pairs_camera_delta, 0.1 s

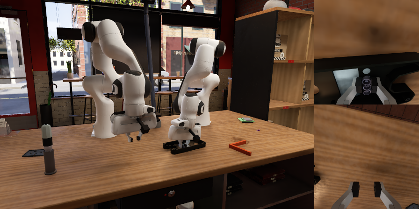R -96 145 908, -1 98 19, -85 9 -52, 26. L 145 224 1157, -13 99 10, -86 -6 -51, 16. Camera 451, 0 -98 -18

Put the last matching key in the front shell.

R: position x=+0 y=+0 z=+0 | L: position x=-1 y=+1 z=+0 rotation rx=+2.1 ry=+0.6 rz=-3.4 grip=-6
